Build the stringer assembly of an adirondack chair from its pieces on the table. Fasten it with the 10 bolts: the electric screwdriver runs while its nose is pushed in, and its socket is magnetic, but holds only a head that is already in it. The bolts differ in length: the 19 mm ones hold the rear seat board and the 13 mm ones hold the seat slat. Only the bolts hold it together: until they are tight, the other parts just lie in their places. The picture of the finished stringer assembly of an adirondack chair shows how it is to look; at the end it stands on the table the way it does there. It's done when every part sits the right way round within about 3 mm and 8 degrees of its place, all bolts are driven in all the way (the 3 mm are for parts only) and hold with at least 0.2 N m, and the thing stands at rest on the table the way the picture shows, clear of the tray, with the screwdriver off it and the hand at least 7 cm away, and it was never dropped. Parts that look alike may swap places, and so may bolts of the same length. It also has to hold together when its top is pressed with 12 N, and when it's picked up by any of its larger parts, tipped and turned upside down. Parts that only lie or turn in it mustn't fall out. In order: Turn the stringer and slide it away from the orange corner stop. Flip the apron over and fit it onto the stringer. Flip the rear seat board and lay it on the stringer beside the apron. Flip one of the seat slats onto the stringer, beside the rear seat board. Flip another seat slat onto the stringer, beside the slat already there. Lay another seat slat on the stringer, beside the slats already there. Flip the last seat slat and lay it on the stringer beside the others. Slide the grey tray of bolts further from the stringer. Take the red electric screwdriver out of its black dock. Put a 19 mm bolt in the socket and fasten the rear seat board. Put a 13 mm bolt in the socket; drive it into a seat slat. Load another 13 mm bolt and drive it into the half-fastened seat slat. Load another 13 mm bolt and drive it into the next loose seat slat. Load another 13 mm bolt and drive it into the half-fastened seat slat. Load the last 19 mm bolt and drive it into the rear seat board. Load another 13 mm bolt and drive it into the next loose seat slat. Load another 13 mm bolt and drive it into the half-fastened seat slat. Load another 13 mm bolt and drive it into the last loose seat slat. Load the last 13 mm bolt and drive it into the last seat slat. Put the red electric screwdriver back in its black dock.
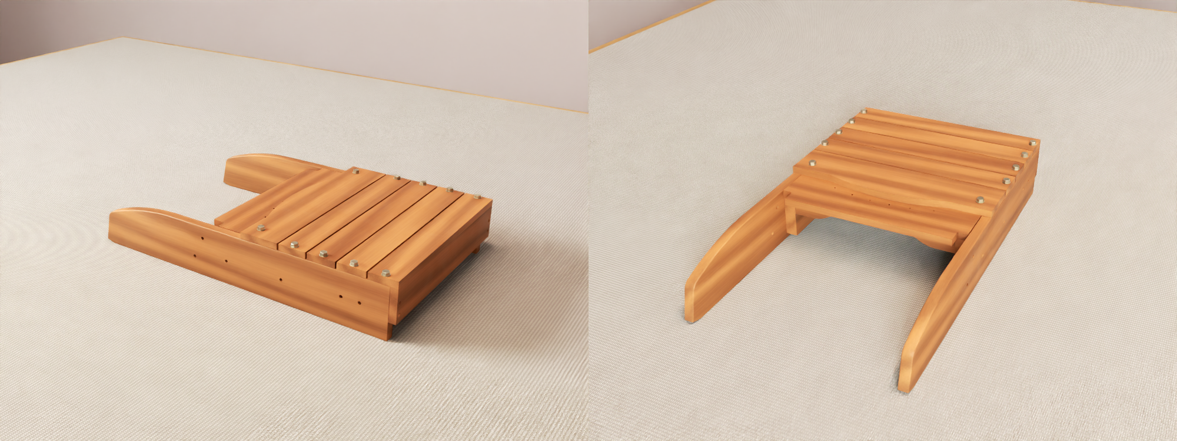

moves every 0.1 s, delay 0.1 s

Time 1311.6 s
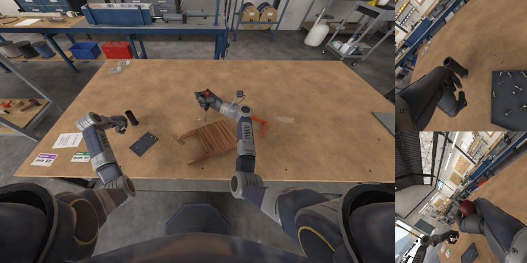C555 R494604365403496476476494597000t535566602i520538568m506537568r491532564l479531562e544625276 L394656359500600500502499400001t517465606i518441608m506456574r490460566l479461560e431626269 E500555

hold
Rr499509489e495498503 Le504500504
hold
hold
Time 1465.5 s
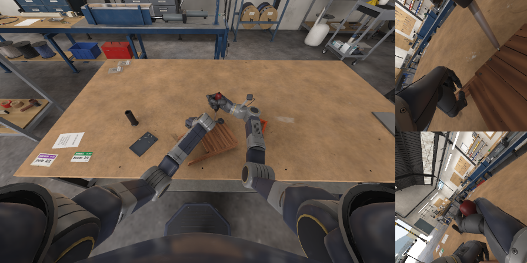C555 R509615373403497476476492597000t534565602i520538568m505537568r490532564l478531561e554621283 L493662362484599495531500405001t518465606i519441608m507457574r490460566l478461559e462623277 E500555

R499500498m500506490
R499500498
hold
Rt499504498r500509491
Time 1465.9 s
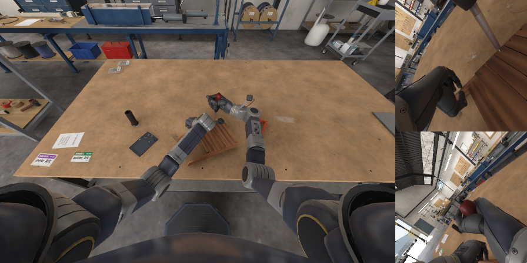C555 R509615373403497476476492597000t535565602i520538568m505537568r490532564l478531561e554621283 L493662362484599495531500405001t518465606i519441608m507457574r490460566l478461559e462623277 E500555

hold
Rm501506490
hold
hold
R499499499t499504497i501508488
R499500499
Rr499509491
R500501499m500506490 L499500499
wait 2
Rr498509491
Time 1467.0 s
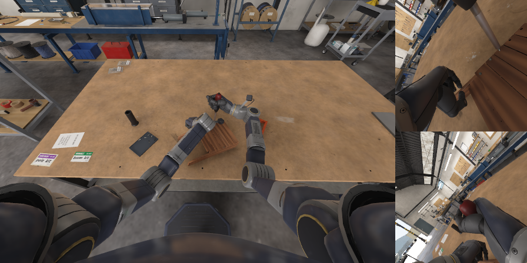C555 R509615373403497476476492597000t535565602i520538568m506537568r491532564l478531561e554621283 L493662362484599495531500405001t518465606i519441608m507457574r490460566l478461559e462623277 E500555

Rm499506490
R500500499
R500499499 L500499499
R500498499
R500497499
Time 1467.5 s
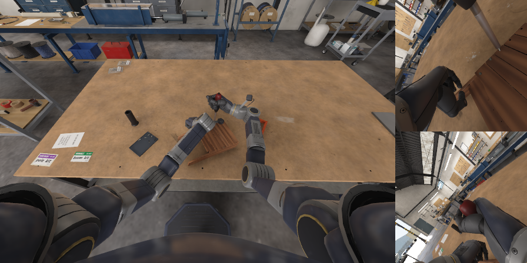C555 R509615373403497476476493597000t535565602i520538568m505537568r490532564l478531561e554621283 L493662362484599495531500405001t518465606i519441608m507457574r490460566l478461559e462623277 E500555

R500496498
hold
hold
Ri500508488r499510491
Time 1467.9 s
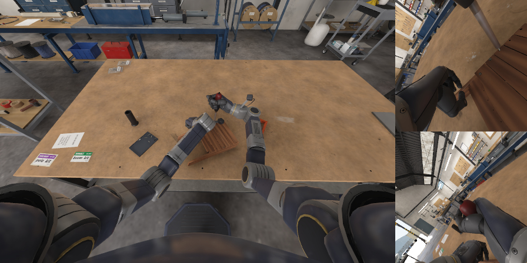C555 R509615373403497476476492597000t535565602i520538568m505537568r490532564l478531561e554621283 L493662362484599495531500405001t518465606i519441608m507457574r490460566l478461559e462623277 E500555

Rm500506490
Re488497504
hold
hold
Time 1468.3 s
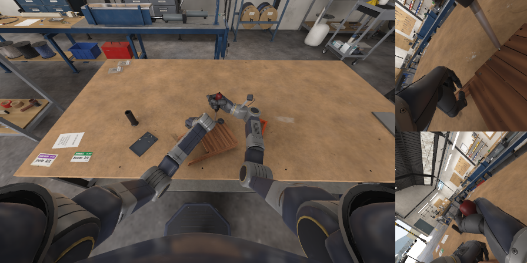C555 R509615373403496476476492597000t535565602i520538568m505537568r491532564l478531561e551621283 L493662362484599495531500405001t518465606i519441608m507457574r490460566l478461559e462623277 E500555

Ri501508488m501506490r500510491
hold
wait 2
Rt500503498
R499499499i502507488
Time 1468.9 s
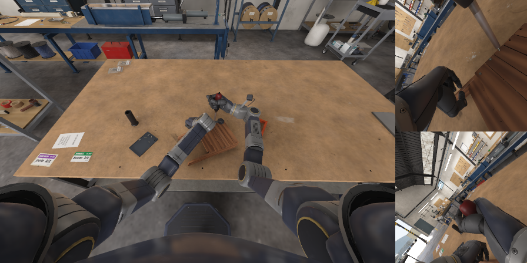C555 R509615373403497476476492597000t535565602i520538568m506537568r491532564l478531561e550621283 L493662362484599495531500405001t518465606i519441608m507457574r490460566l478461559e462623277 E500555

Rr499509491
hold
R499499500m500506490
R498499500
R498500499r498509491
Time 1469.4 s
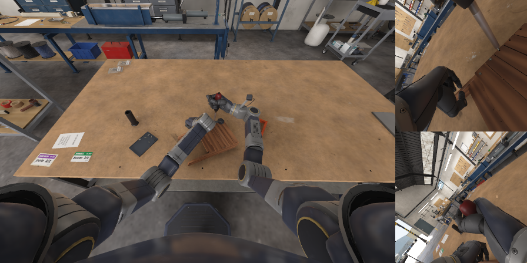C555 R509615373403497476476492597000t536565602i520538568m506537568r491532564l478531561e550621284 L493662362484599495531500405001t518465606i519441608m507457574r490460566l478461559e462623277 E500555

R499501498
R500502498t498503498i501508488m499506490
R500501499
hold
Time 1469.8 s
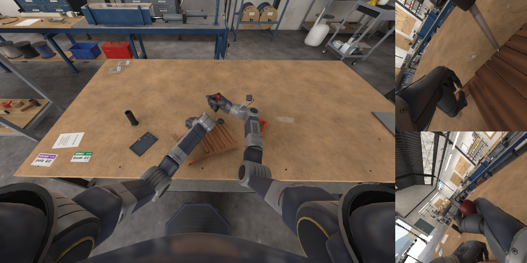C555 R508615373403497476476492597000t535565602i520538568m505537568r491532564l478531561e550621284 L493662362484599495531500405001t518465606i519441608m507457574r490460566l478461559e462623277 E500555

hold
hold
Ri500508488
hold
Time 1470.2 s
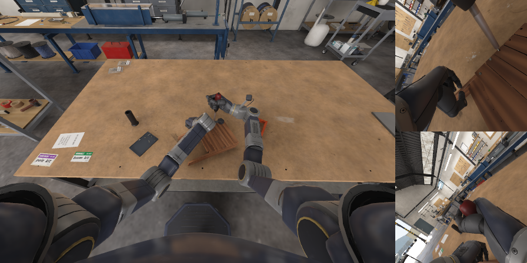C555 R508615373403497476476492597000t535565602i520538568m505537568r490532564l478531561e551621284 L493662362484599495531500405001t518465606i519441608m507457574r490460566l478461559e462623277 E500555

hold
R500500499t499504498r499510492
R500498499m500506490
R500497499
R500496498
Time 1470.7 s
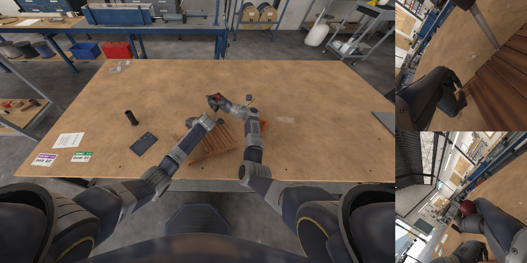C555 R508615373403497476476493597000t535565602i520538568m505537568r491532564l478531561e551621284 L493662362484599495531500405001t518465606i519441608m507457574r490460566l478461559e462623277 E500555

R499496498i501507487
Rr500509491
Rm501506490
Ri502508487
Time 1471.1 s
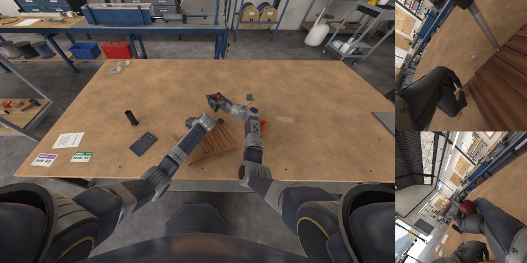C555 R508615373403497476476492597000t535565602i520538568m505537568r491532564l478531561e550621284 L493662362484599495531500405001t518465606i519441608m507457574r490460566l478461559e462623277 E500555

Re496498503
hold
Rr499509491
hold
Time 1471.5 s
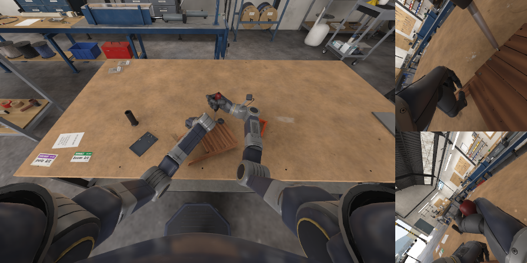C555 R508615373403497476476492597000t535565602i520538568m506537568r491532564l478531561e549621284 L493662362484599495531500405001t518465606i519441608m507457574r490460566l478461559e462623277 E500555

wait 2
Ri501508488m500507490
hold
Rr498509491
Rm499506490
hold
R500498499
R500499499
hold
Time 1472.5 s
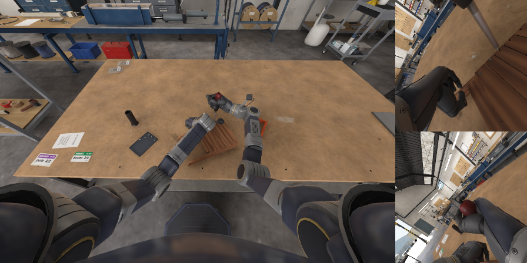C555 R508614373403497476476492597000t535565602i520538568m505537568r490532564l478531561e549621284 L493662362484599495531500405001t518465606i519441608m507457574r490460566l478461559e462623277 E500555

R500500498
R500501498r499509491
R500501499m500506490
R500501499i501508488
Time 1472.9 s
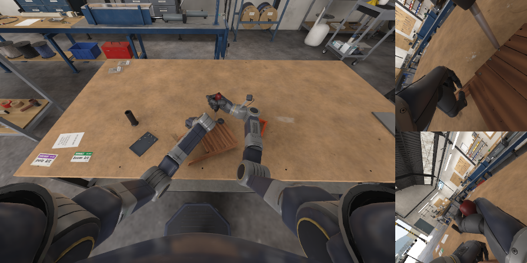C555 R509615373403497476476492597000t535565602i520538568m505537568r491532564l478531561e549621284 L493662362484599495531500405001t518465606i519441608m507457574r490460566l478461559e462623277 E500555

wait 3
Rr500509491
Rm501506490
hold
R499500499
hold
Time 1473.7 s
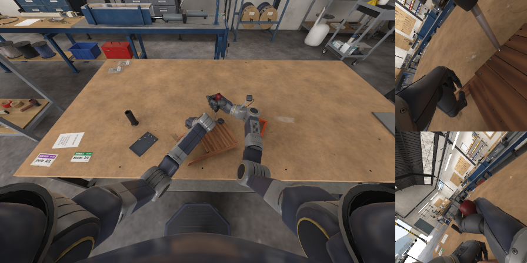C555 R509616373403497476476492597000t535565602i520538568m506537568r491532564l478531561e549620284 L493662362484599495531500405001t518465606i519441608m507457574r490460566l478461559e462623277 E500555

R499501499
R499502498m500506490r499509491
R500503498
R500502499
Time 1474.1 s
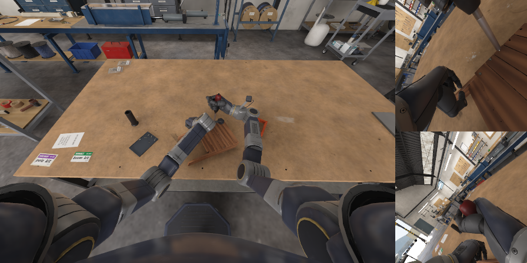C555 R509617373403497476476492597000t535565602i520538568m506537568r491532564l478531561e549620284 L493662362484599495531500405001t518465606i519441608m507457574r490460566l478461559e462623277 E500555

R499502499
R499503499
hold
R500503499m499506490r498509491
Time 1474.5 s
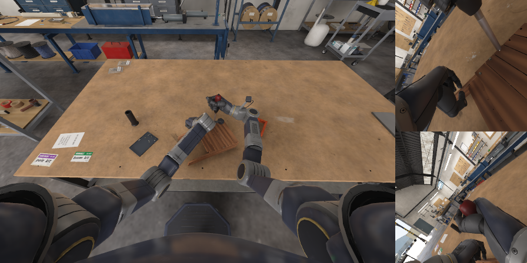C555 R509618373403497476476492597000t535565602i520538568m506537568r491532564l478531561e550620285 L493662362484599495531500405001t518465606i519441608m507457574r490460566l478461559e462623277 E500555

R500503499
R500503499
R500503499
hold
R500503499
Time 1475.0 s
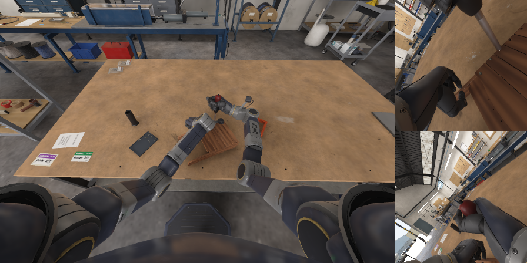C555 R509618373403497476476492597000t535565602i520538568m505537568r491532564l478531561e550620285 L493662362484599495531500405001t518465606i519441608m507457574r490460566l478461559e462623277 E500555

Rm500506490
R500503499
hold
hold
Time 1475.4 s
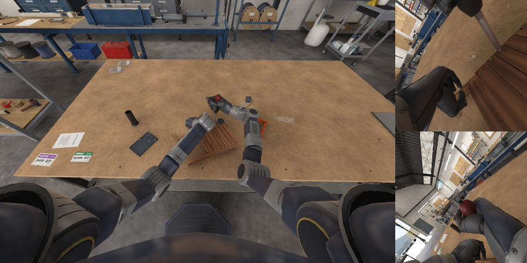C555 R509618373403497476476493597000t535565602i520538568m505537568r490532564l478531561e550620285 L493662362484599495531500405001t518465606i519441608m507457574r490460566l478461559e462623277 E500555

R500503499r499510491
Rt499504497
R500503499
R500504499
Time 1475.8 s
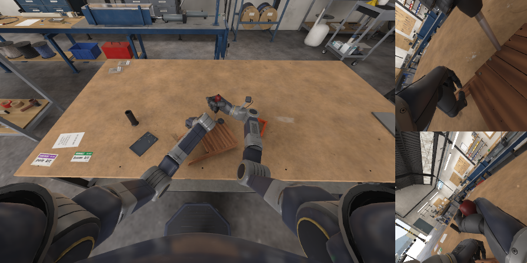C555 R509618373403497476476493597000t535565602i520538568m505537568r491532564l478531561e550620285 L493662362484599495531500405001t518465606i519441608m507457574r490460566l478461559e462623277 E500555

hold
hold
Ri500508488
hold
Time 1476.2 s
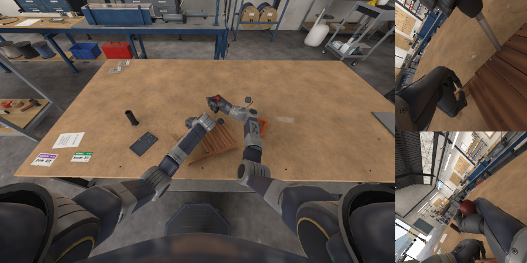C555 R509618373403498476476493597000t535566601i520538568m505537568r491532564l478531561e550620285 L493662362484599495531500405001t518465606i519441608m507457574r490460566l478461559e462623277 E500555

hold
hold
R500504499
hold
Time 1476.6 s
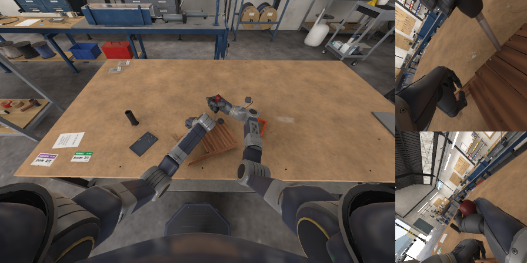C555 R509618373403497476476493597000t535566601i520538568m505537568r491532564l478531561e550620285 L493662362484599495531500405001t518465606i519441608m507457574r490460566l478461559e462623277 E500555

Ri501508488
Rt499504498m501506490
hold
hold
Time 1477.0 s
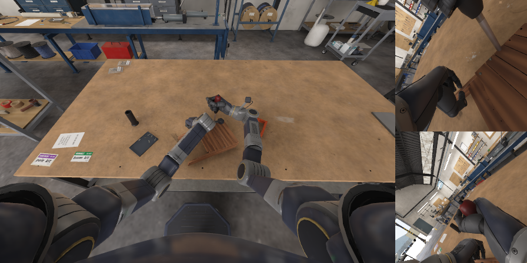C555 R509619373403498476476493597000t535566602i520538568m506537568r491532564l478531561e550620285 L493662362484599495531500405001t518465606i519441608m507457574r490460566l478461559e462623277 E500555

R501504499
hold
Rm500506490r499509491
R500503499i501507488
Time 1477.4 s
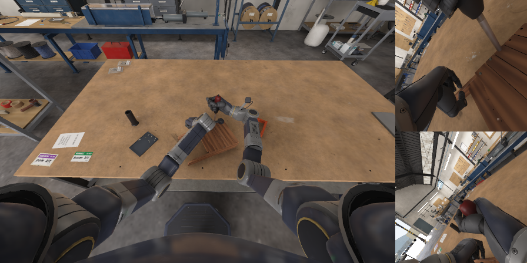C555 R509619373403497476476493597000t535565602i520538568m506537568r491532564l478531561e550620285 L493662362484599495531500405001t518465606i519441608m507457574r490460566l478461559e462623277 E500555

hold
hold
Rm499506489
R500504499l500511487
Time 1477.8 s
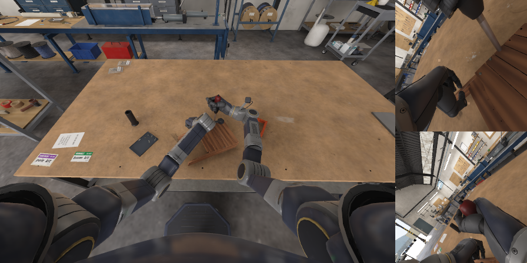C555 R509619373403497476476493597000t535565602i520538568m506537568r491532564l478531561e550620285 L493662362484599495531500405001t518465606i519441608m507457574r490460566l478461559e462623277 E500555

hold
Rt499503498
Rl499511487
Ri502508488
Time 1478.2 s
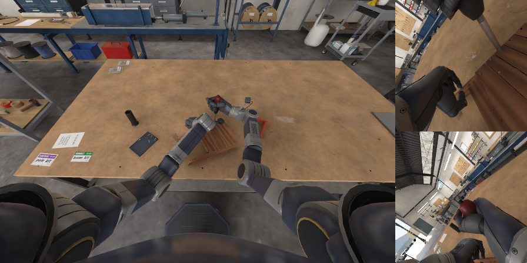C555 R509619373403498476476493597000t535565602i520538568m505537568r491532564l479531561e550620285 L493662362484599495531500405001t518465606i519441608m507457574r490460566l478461559e462623277 E500555

hold
hold
Rr499510492
Rm500506490
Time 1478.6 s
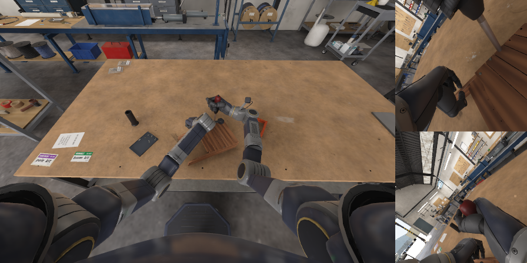C555 R509619373403498476476493597000t535565602i521538568m505537568r491532563l478531561e550620285 L493662362484599495531500405001t518465606i519441608m507457574r490460566l478461559e462623277 E500555

Ri501508488
L497498500
R501501499 L494494499
R502500499501500501500 L488490499
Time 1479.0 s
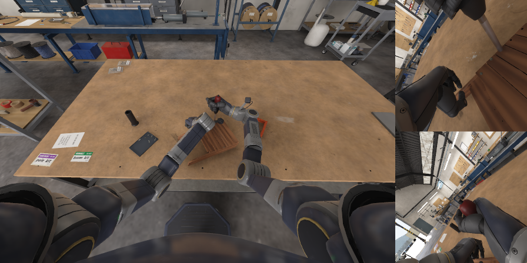C555 R509619373403498476476493597000t535565602i520538568m505537568r491532564l478531561e550620285 L493661362484599495531500405001t518465606i519441608m507457574r490460566l478461559e462623277 E500555

R504499498501500503500 L482486499
R508498496502500505500t499504497 L475485499500501500500
R512498494504500508500i500508488 L469486499500502499500
R515498493505500510500r499509491 L462490498500502499500
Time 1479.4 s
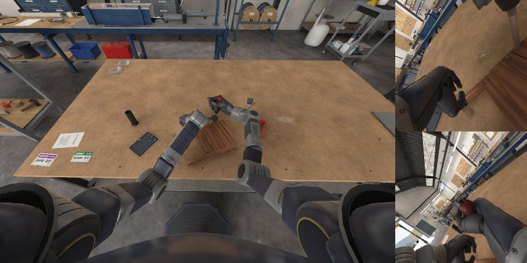C555 R511618372403493476477490597000t535565602i520538568m505537568r491532564l478531561e550620285 L484655362484599495530500405001t518465606i519441608m507457574r490460566l478461559e459624275 E500555

R517498493505500511500 L456495498500503498500
R517499493505500511500 L453499499500504498500
R517500493505500511500 L451500499501505498500
R517501493505500511500 L451501498501505497500
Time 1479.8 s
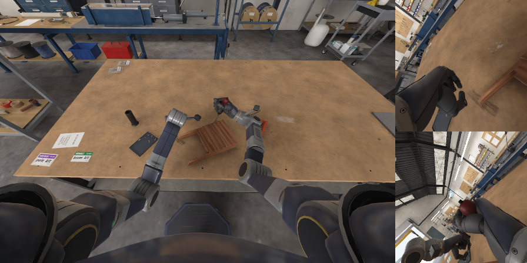C555 R518617370405479475479480596000t535566601i520538568m505537568r491532564l478531561e551620285 L465653361487599496525499403001t518465606i519441608m507457574r490460566l478461559e452628269 E500555

R515501493505500510500 L451501498500504497500
R510501495504500507500t499503498 L452501499500504498500
R506501497502500504500i501507488 L451502499501505498500
R503499498 L451501498501505497500
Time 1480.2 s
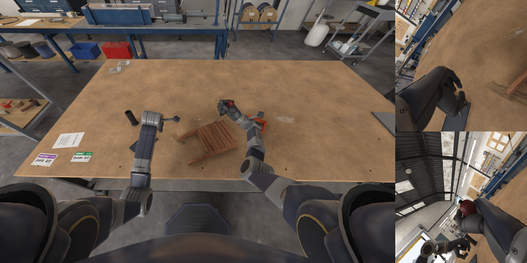C555 R524616368409468474482473595000t535565601i520538568m505537568r491532564l478531561e553619287 L443654361491600497518499402001t518465606i519441608m507457574r490460566l478461559e447630264 E500555

R500496499l498511487 L451501498501504497500
R497491500500500498500 L451501498501504498500
R493485502499500495500 L451501498500505498500
R486482504497499490500 L451500498500505497500
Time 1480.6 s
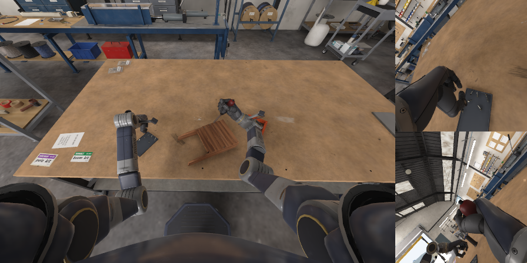C555 R523614368408469475482474595000t535565602i520538568m505537568r491532564l478531561e552619286 L422655360495600498511499401001t518465606i519441608m507457574r490460566l478461559e443630262 E500555

R479481506495499486500l499511487 L451500497501504497500
R477481507495500485500 L455500497501504498500
R477482508495501485500 L460501498501504498500
R482484507495501487500 L469500498
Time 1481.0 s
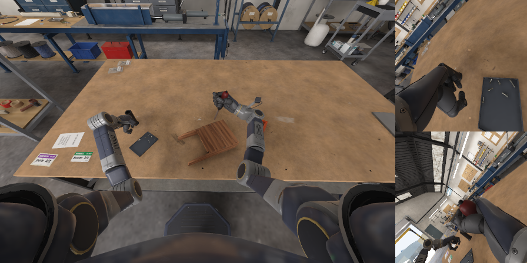C555 R514607371404487475477485596000t535565602i520538568m505537568r491532564l478531561e550621284 L402656359499600499504499400001t518465606i519441608m507457574r490460566l478461559e437628267 E500555

R487488504496500491500i502508488 L480500498500502499500
R494494501498500495500 L491499499
Rt499504499l500511487
L500499499
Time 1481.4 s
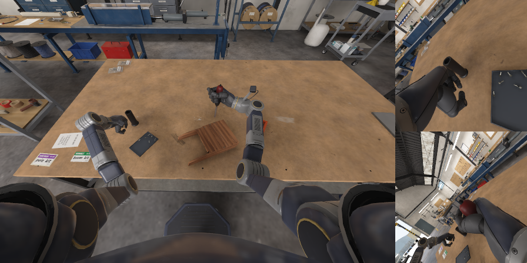C555 R509604373403496476476493597000t535565602i520538568m505537568r491532564l478531561e549620285 L394656359501600499501499400001t518465606i519441608m507457574r490460566l478461559e433625271 E500555

hold
R501498499e491496504
Ri501508488
Rt498504497
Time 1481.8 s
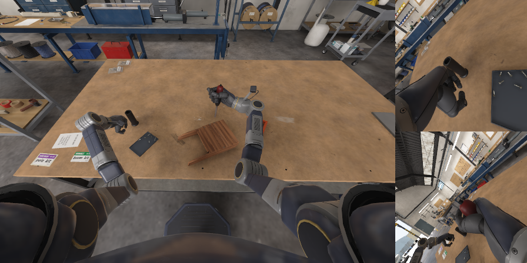C555 R509604373403496476476493597000t535565603i520538568m505537568r491532564l478531561e548620285 L394656359500600499502499400001t518465606i519441608m507457574r490460566l478461559e432625271 E500555

Rm501507490
hold
Rt499504497
Rr498509491l499511487
hold
Rt499504497m500506490
hold
hold
Ri501508488r499509491
hold
hold
Rm499506490
hold
Rl499510486
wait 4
Rm500506490r500509491
hold
hold
hold
Rr499509491
hold
Rl499511487
Rm501506490
hold
hold
Rl500510487
hold
Rm500506490
Rt499503498
hold
hold
Rr498509491
hold
Ri500508488
Rm499506490
hold
L502499499500502500500
Rr499509491 L506500498500506500500
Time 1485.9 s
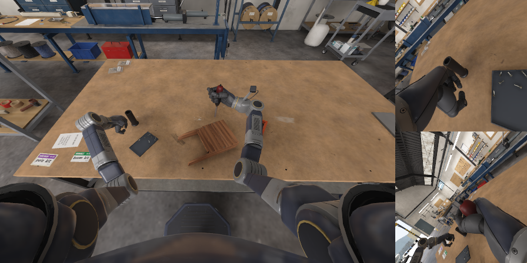C555 R509604373403496476476493597000t535565602i520538568m505537568r490532563l478531561e547619285 L394656359500600499502499400001t518465606i519441608m507457574r490460566l478461559e433625271 E500555

L512502498500512499500
Ri501507487m500506490 L520505498500520497500
L526506498500527497500
L531507497499532497500
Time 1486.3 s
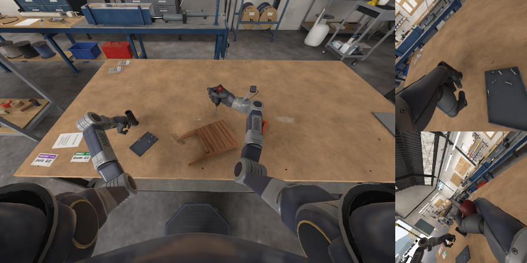C555 R509604373403496476476493597000t535565602i520538568m505537568r490532563l478531561e547619285 L399657359502600499483499401001t518465606i519441608m507457574r490460566l478461559e432625271 E500555

L533508497498534496500
Ri502508488r500509491 L532509497498533496500
L529512498498530497500
Rm501506490 L523516498498523498500
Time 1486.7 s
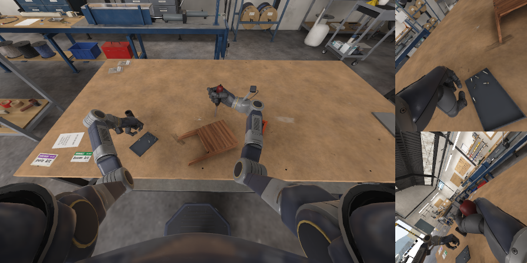C555 R509604373403496476476493597000t535565602i520538568m505537568r491532563l478531561e547619285 L413661358506600494438499421001t518465606i519441608m507457574r490460566l478461559e429622276 E500555

L515517498499515498500
L507515498500508499500
L503511499500503500500
Rt499504498m500506490
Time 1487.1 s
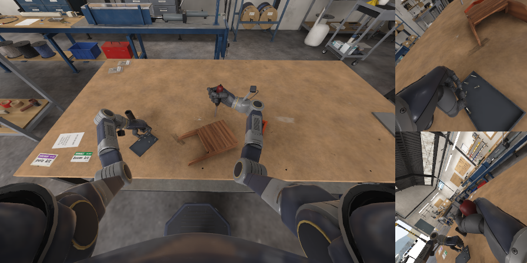C555 R509604373403496476476493597000t535565602i520538568m506537568r491532563l478531561e547619285 L420669357506599491420499440001t518465606i519441608m507457574r490460566l478461559e427619280 E500555

Ri501508488r499509491 L501500499
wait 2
L500499499
Rl500509487
Rr498509491
hold
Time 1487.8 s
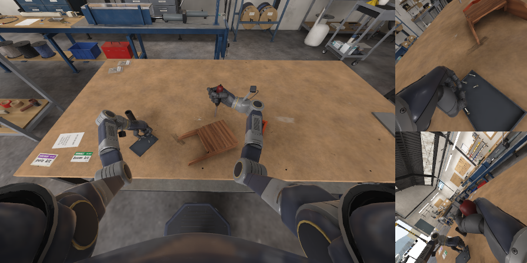C555 R509604373403496476476493597000t535565602i520538568m505537568r491532564l478531561e547619285 L420670357506599491420499440001t518465606i519441608m507457574r490460566l478461559e427619280 E500555

Rm499506490
hold
hold
Ri501508488
hold
hold
Rm500506490r499510492
hold
hold
hold
hold
Rt499504497
hold
Rm501506490r500509491
hold
hold
hold
Rr499509491
hold
Rl500509488
Rm500506490
hold
hold
hold
Rm499506489r498509491
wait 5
Rr499509491 L502500497500501500500
Rm500506490 L504501495500504500500
L507503491500507500500
L509505487500509500500
L510507486500510500500
